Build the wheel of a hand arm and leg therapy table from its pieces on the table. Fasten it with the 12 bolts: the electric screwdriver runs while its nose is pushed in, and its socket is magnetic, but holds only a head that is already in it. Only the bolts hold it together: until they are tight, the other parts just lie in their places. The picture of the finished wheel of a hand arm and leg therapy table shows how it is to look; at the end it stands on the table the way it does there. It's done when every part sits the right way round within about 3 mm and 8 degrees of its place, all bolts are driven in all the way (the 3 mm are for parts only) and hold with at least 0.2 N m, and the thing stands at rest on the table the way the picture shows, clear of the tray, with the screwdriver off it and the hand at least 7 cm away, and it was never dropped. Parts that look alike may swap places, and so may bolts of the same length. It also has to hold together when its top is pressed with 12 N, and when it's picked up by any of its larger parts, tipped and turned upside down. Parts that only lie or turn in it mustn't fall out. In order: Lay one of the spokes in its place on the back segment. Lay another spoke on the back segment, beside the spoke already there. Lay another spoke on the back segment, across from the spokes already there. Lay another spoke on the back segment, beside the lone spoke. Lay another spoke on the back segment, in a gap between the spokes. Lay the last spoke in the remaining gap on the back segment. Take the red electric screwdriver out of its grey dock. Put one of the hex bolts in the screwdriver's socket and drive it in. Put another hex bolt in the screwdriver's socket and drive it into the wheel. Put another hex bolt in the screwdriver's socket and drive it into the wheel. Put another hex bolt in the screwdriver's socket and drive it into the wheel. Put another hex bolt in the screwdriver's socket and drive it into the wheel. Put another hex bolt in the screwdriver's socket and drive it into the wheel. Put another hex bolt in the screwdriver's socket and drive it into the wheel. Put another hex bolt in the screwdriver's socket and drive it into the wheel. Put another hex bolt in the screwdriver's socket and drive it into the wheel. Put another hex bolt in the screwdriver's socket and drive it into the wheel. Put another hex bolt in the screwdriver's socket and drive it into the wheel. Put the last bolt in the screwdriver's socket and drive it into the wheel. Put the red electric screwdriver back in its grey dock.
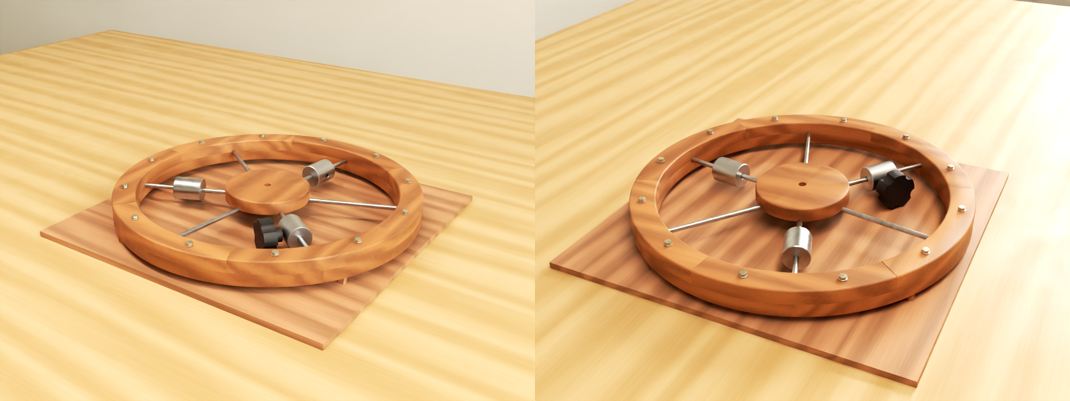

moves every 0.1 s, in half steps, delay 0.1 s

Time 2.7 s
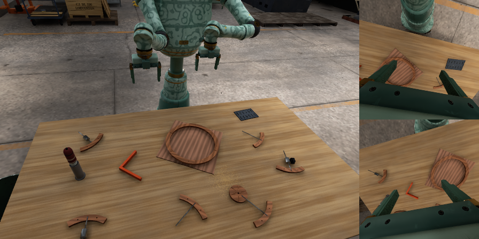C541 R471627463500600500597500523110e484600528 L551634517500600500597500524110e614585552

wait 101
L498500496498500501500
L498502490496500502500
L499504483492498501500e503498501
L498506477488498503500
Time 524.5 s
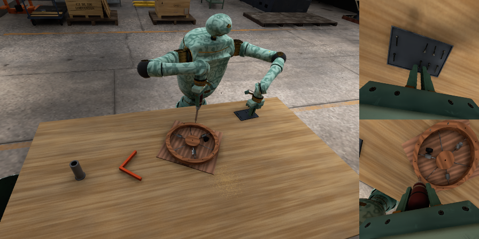C541 R542670480508600496449500414035e467625492 L642714514500600500592500540010e680634569

hold
hold
hold
hold
hold
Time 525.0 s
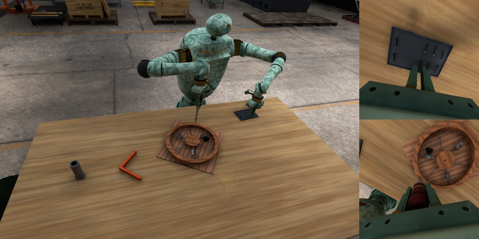C541 R542670480508600496449500414035e467625492 L642714514500600500592500540010e680634569

R501498502
R503500503
R505504502
R504506500
R503504501
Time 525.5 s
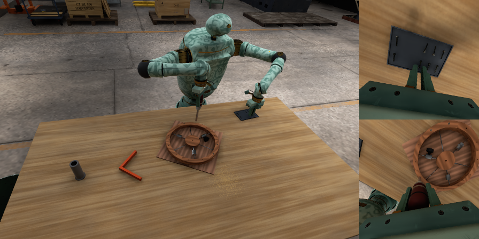C541 R543671480508600496449500414035e467625492 L642714514500600500592500540010e680634569

R501502502
hold
R496498502
R497498503
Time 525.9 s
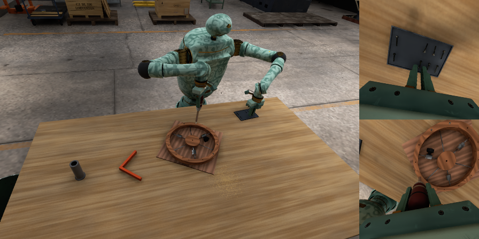C541 R544672480508600496449500414035e468626492 L642714514500600500592500540010e680634569

R499498503
R500500500
R502502499
R500500500
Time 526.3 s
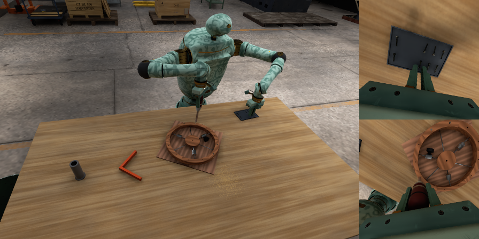C541 R543672480508600496449501414035e467626492 L642714514500600500592500540010e680634569

hold
hold
hold
hold
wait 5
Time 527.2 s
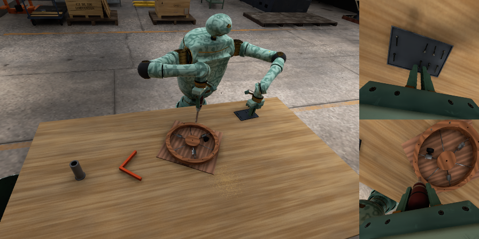C541 R543672479508600496449500414035e467626492 L642714514500600500592500540010e680634569

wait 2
R501502502 L500504500
R501508502 L502510499500502500500
R499512503 L502512499
R499514503 L500508500
R499512503 L499506503
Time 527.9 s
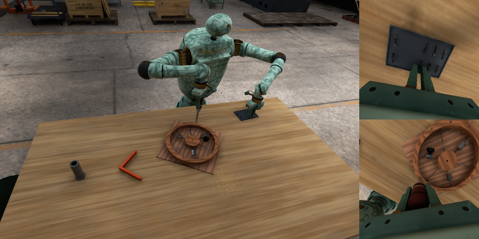C541 R543675480508600496449500414035e467627492 L642717513500600500592500539010e680635568

R502508504 L499506503
R503508503500500500500 L500506500
R505506502501500502500 L502504499500500500490
R503504503
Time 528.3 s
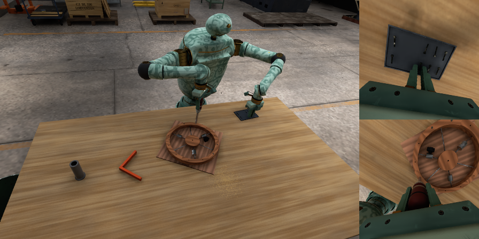C541 R544676480508600495449499414035e468627491 L642718513500600500592500539010e680636568

R500504504497500499500
R496506506497500497500 L500500500
R495506504498500495500
R494506501502500495500
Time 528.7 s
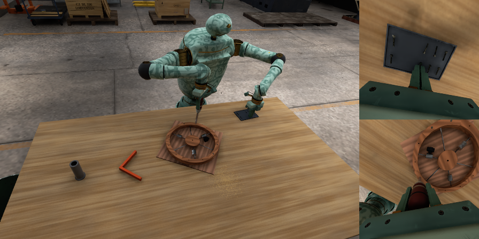C541 R544676481508599493449498414035e467628492 L642718513500600500592500539002e680636568

R495504498504500494500
R497506497505500496500
R500506496506500499500
R503506497505500502500
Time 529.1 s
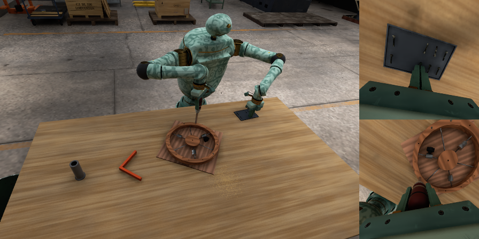C541 R543676480510599495449501414035e466628492 L642718513500600500592500539002e680636568

R505506498503500503500
R505504502500500504500
R504504505
R500506504497500499500
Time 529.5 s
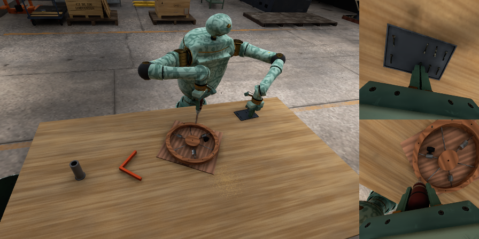C541 R544676479507600496449501414035e468628491 L642718513500600500592500539002e680636568

R497504503498500496500
R497504503
hold
hold
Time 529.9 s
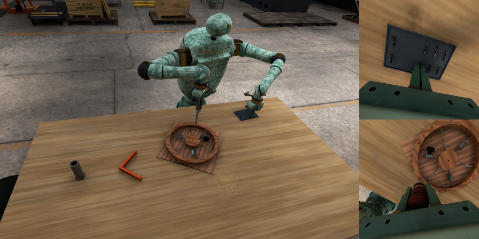C541 R543676480508600495449500414035e467628492 L642718513500600500592500539002e680636568

hold
hold
hold
hold
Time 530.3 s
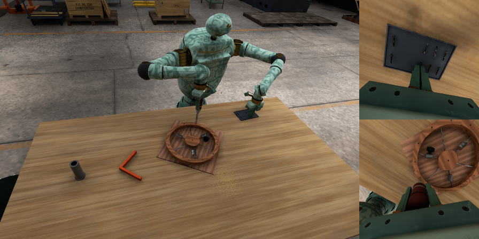C541 R543676480508600494449499414035e467628492 L642718513500600500592500539002e680636568

L500496500
L498490501
R500506500 L495482498499498503500
L489476494497490508500
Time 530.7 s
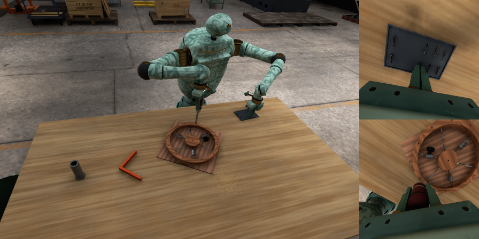C541 R543676480508600494449499414035e467628492 L642717513500600500592500539002e680635568

R501506502 L477476488494480516500
L465480481489470525500
L453484475486460533500
R500506500 L448490473489454538500
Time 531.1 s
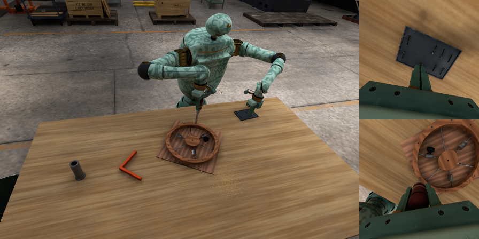C541 R543677480508600494449499414035e467628491 L636712510486599493582515555002e683638572

L446492472489452543500
R502506499 L445490470490454546500
L444488468493456547500
L444486468498456549500
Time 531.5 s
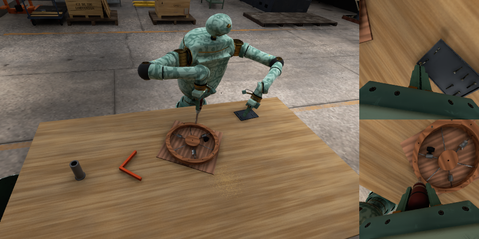C541 R544677480508600495449500414035e468628491 L625710505465591479555538574002e684647575

L445484470501458550500
L444482468502460552500
R499506503 L445484470504464553500
L446486472508466556500
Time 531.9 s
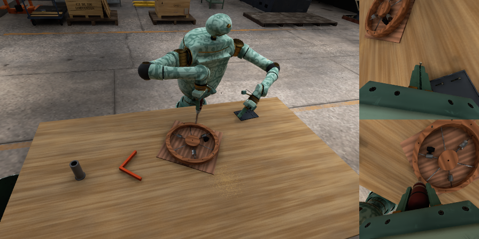C541 R544677480508600495449499414035e468628491 L612706497440571463507551586002e682662579

R500504500 L446488474509470558500
R500504500 L449486475511472559500
L451484474513476558500
R498506501 L449484475514480560500
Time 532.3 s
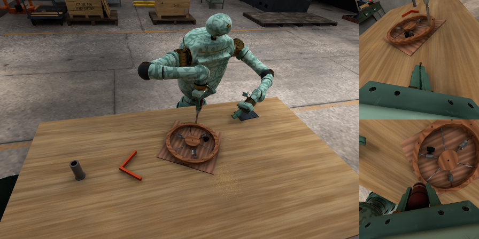C541 R544677480508600495449500414035e467628491 L602704492426549454472541587002e677672580

L452482476516482559500
L454484477516486554500
L462486480512488545500
L472490486509492533500
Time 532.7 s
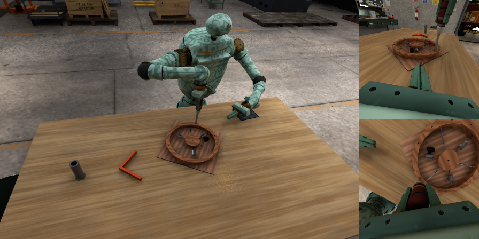C541 R543677480508600495449500414035e467628492 L592700486417521448449513585002e667687581

L483494492505496520500
L492498497501498508500
hold
R501506502
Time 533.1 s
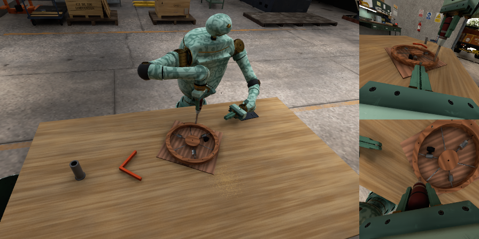C541 R543677480508600495449500414035e467628492 L588699484417509445444500583002e660692581

L498500501500500500500
hold
hold
hold
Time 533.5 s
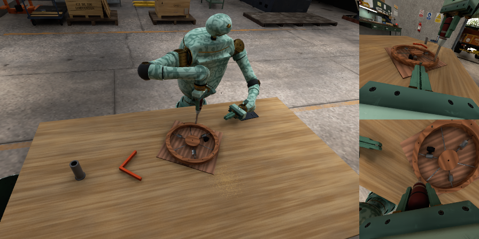C541 R543677480508600495449500414035e467628492 L587699484417509445444500583002e660693581

R500506500
hold
hold
R498506501
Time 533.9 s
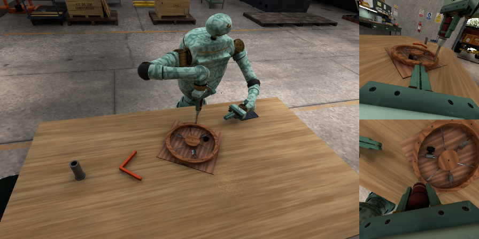C541 R543677480508600495449500414035e467628492 L587699484417509445444500583002e660693581

hold
hold
hold
hold
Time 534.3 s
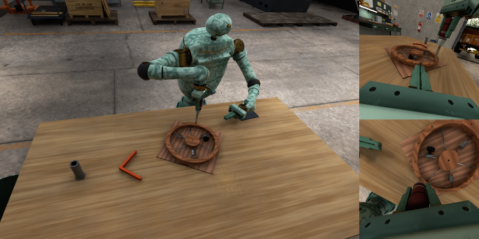C541 R543678480509599495449500414035e467628492 L587699484417509445444500583002e660693581

hold
hold
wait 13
R500504500
R500500500500498500500
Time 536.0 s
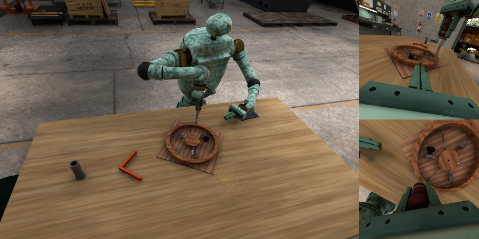C541 R543678480509600495449500414035e467628492 L587699484417509445444500583002e660693581

R501494502500496500500
R501490502500496500500
R501486502500496500500
R501484502 L501498502
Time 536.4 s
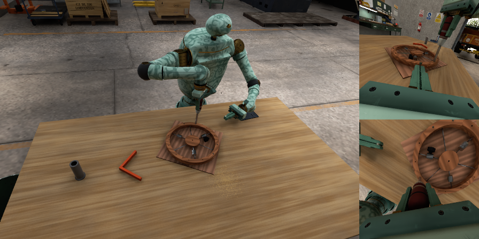C541 R543676480508600495452500413035e467628492 L587699484417509445444500583002e660693581

R501490502
hold
hold
hold
hold
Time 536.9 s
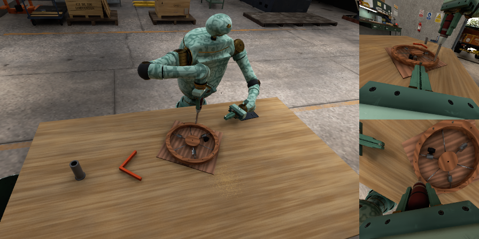C541 R544675480509600495452500412035e467627492 L588699484417509445444500583002e660692581

R498496501
R492486501
R483478501
R461480502500502500500
R443488500500504500500
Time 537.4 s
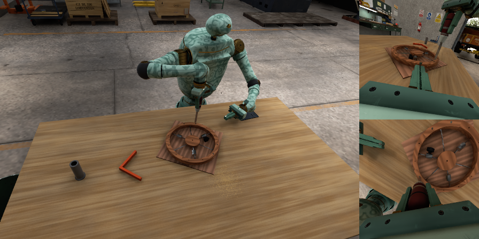C541 R542673480509600495452500412035e466627493 L588699484417509445444500583002e660692581

R429498499500504500500
R430506501500504500500
R448508502
R470504501
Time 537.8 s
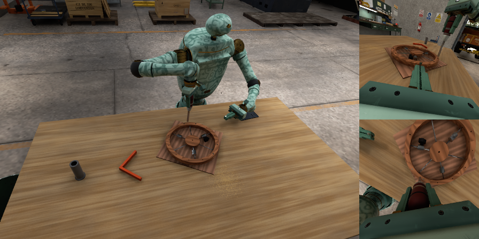C541 R526673480509599495449500414035e453632504 L587699484417509445445500583002e660692581

R485500500
hold
hold
R501498502
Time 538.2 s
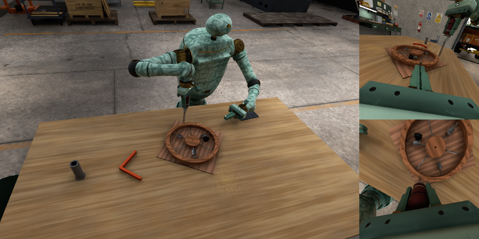C541 R524674479509599495449500414035e452633506 L588699484417509445444500583002e660692581

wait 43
R502500499
R504502498
R502504499
R501504502
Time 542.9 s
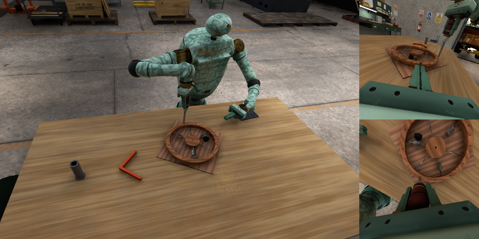C541 R524674479509599495449500414035e452633505 L588699484417509445444500583002e660693581

R501504502
R503504501
R503508501
R501510502
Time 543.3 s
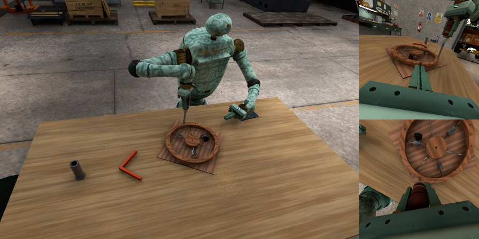C541 R525676479509599495449500414035e452633505 L588699484417509445444500583002e660692581

R498508501
R498512501
hold
R499508503
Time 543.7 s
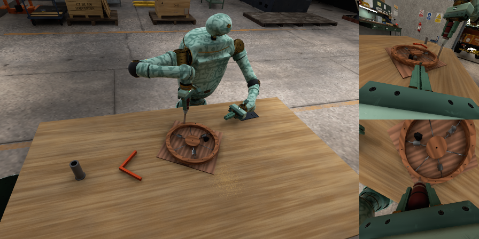C541 R525677479509599494449499414034e452633505 L588699484417509445444500583002e660693581

hold
hold
hold
hold
